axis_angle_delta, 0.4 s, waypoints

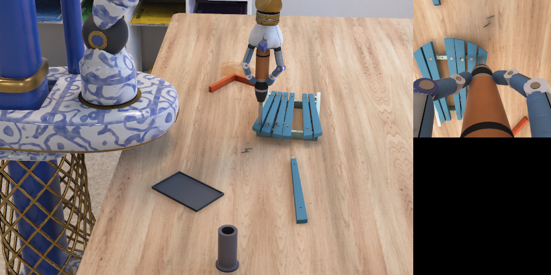R 447 91 172, -5 -6 -100, -81 59 0, 29, tips 0 -23 146, 21 11 146, -16 11 145. Base. Camera 415 -1570 903, -6 87 -48, 100 7 0

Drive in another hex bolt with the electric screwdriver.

position: -0.1 0.0 -0.1; rotation: -0.36 0.90 -0.26 0.4; gripper: 1.4; thumb: 0.0 2.3 -1.2; index: -2.9 -1.8 -1.8; middle: 2.4 -1.4 -1.6
base: 0.0 0.0 0.0
